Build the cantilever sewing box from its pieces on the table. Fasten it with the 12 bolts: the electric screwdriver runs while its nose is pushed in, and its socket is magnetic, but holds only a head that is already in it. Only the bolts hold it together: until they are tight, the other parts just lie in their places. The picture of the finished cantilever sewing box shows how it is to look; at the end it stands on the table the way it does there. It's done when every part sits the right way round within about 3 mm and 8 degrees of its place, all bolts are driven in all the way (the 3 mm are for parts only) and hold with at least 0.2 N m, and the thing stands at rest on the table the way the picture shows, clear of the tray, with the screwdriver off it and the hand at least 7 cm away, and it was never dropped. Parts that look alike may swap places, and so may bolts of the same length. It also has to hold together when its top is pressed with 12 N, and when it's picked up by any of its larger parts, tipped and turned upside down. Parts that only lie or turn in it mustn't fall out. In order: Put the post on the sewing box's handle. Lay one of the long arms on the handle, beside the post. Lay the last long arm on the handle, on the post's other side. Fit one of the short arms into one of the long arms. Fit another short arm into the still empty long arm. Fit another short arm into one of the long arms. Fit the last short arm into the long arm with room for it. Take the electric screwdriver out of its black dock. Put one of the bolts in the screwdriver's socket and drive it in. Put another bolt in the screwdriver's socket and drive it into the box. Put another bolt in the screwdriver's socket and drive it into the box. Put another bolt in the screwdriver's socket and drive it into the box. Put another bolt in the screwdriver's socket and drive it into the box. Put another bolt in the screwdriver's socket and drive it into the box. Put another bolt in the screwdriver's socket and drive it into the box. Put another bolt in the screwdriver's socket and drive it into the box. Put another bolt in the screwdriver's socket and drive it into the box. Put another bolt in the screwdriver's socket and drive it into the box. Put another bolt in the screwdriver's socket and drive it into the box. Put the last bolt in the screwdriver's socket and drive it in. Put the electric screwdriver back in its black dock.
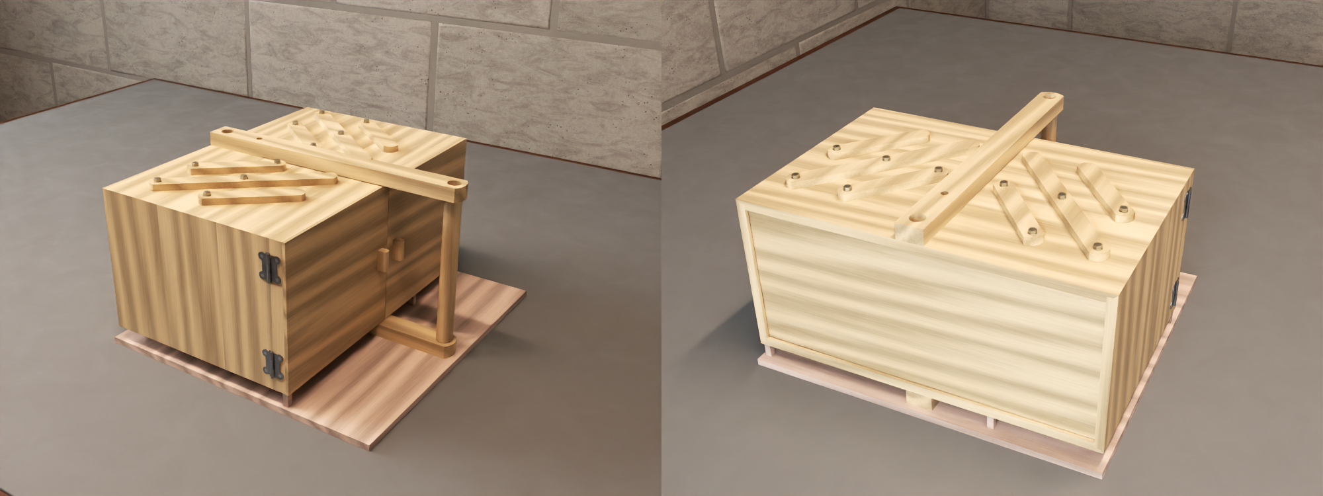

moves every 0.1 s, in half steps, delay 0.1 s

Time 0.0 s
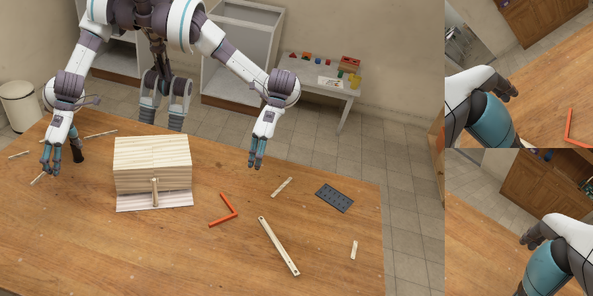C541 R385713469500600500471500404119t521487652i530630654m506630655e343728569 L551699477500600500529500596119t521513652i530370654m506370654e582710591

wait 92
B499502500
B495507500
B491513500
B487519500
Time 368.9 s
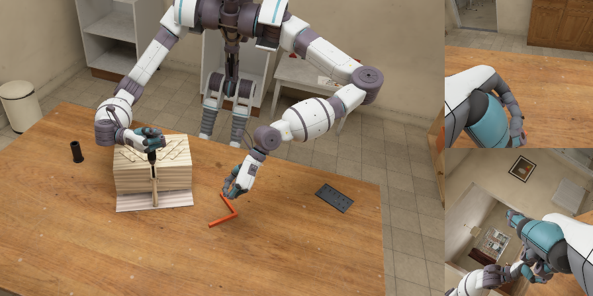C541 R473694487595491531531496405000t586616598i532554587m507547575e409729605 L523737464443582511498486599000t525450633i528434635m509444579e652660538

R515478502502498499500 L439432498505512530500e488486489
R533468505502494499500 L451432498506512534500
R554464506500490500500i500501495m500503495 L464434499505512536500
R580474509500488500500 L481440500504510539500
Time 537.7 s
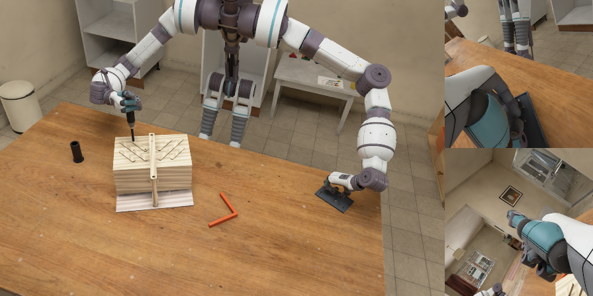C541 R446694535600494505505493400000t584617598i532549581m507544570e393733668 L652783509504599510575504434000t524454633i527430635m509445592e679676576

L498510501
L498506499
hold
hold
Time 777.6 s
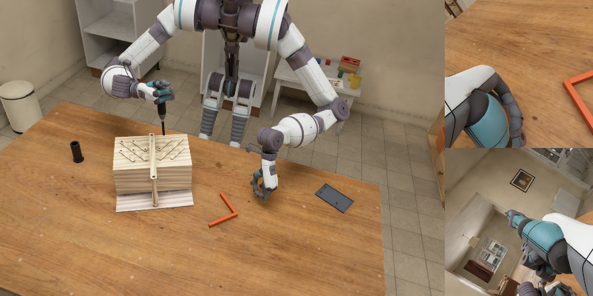C541 R481673528597490521521495402000t585617599i532546577m507544571e387725645 L560773496464592514449468580000t524450633i528435635m508445583e653725587

R607494461499480504500 L481470481509512537500
R605492460499480502500 L482470482507512538500t501497499
R604492458501480502500e555504393 L486468481505512538500
R602492456501480502500 L486468481503510537500
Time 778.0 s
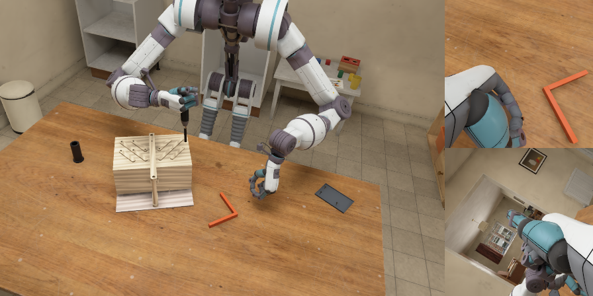C541 R502672520593490536536495407000t585617599i532546577m507544571e397728622 L555767493444580523466453581000t524450633i528435635m508445583e655724587

R604494458499480502500e563494399 L488466483499510538500
R605494461499480502500 L489466485497510539500
R606492465499480502500 L491468486495508539500
R605492466499480502500e574484413 L491468486495508539500
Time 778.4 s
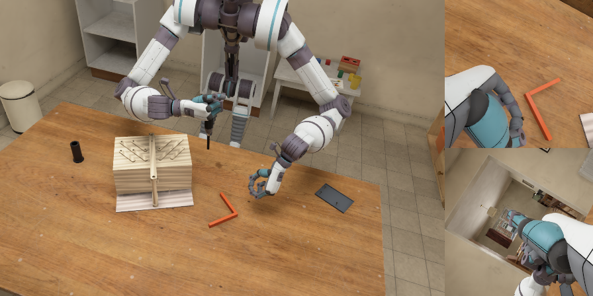C541 R524671513586490550550496414000t585617599i532546577m507544571e411728601 L552759490428563528486446583000t524450633i528435635m508445583e656724590

R604492464499482502500 L494468487493506540500
R602492465499482502500 L496468487491504538500
R602496465499480502500 L497470490489504539500
R600496463499480502500e588468425 L501470489488502537500
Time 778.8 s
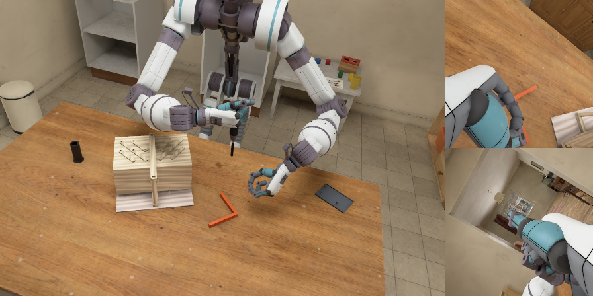C541 R545670506577490563562495422000t585617599i532546577m507544571e428725583 L550751487415543529504449586000t524450633i528435635m508445583e654728594

R596496464499482502500 L503472491486502538500
R588498467499484502500 L506472492486500538500
R572502476499486502500e569468454 L506474494486498536500
R555504483499490502500 L506474494486496536500
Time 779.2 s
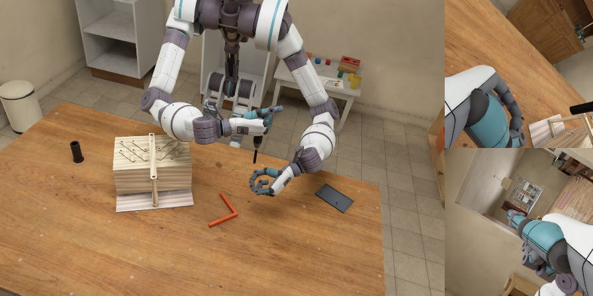C541 R563670499568490573573496431000t585617599i532546577m507544571e448718569 L551744485407523527517460590000t524450633i528435635m508445583e648735600

R531506491 L507476496484494536500
R513508496498498501500 L507478496483494534500
L508480498483492534500
L509480495481490535500
